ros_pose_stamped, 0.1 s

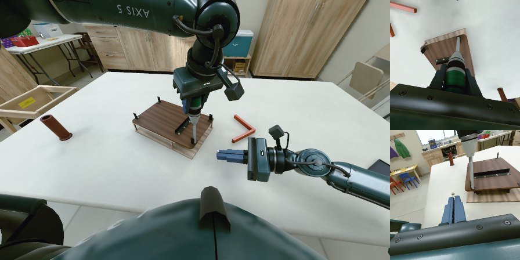R 338 -46 114, 17 96 -24, 98 -18 0, 2. L 419 46 223, 27 20 -94, -59 81 0, 37. Base. Head 6 45. Camera 110 9 439, 70 7 -71, 10 -99 0
right_pose: {position: {x: 0.3382, y: -0.0457, z: 0.1140}, orientation: {x: -0.604, y: -0.506, z: -0.473, w: 0.395}}
right_gripper: {position: 0.0016}
left_pose: {position: {x: 0.4189, y: 0.0458, z: 0.2232}, orientation: {x: -0.306, y: 0.937, z: 0.054, w: 0.160}}
left_gripper: {position: 0.0375}
base: {forward: 0.0000, left: 0.0000, turn_left: 0.000}
head: {pan: 0.105, tilt: 0.784}

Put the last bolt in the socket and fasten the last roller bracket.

right_pose: {position: {x: 0.3381, y: -0.0456, z: 0.1135}, orientation: {x: -0.604, y: -0.506, z: -0.473, w: 0.395}}
right_gripper: {position: 0.0000}
left_pose: {position: {x: 0.4195, y: 0.0449, z: 0.2257}, orientation: {x: -0.282, y: 0.944, z: 0.049, w: 0.164}}
left_gripper: {position: 0.0004}
base: {forward: 0.0000, left: -0.0001, turn_left: 0.000}
head: {pan: 0.107, tilt: 0.787}
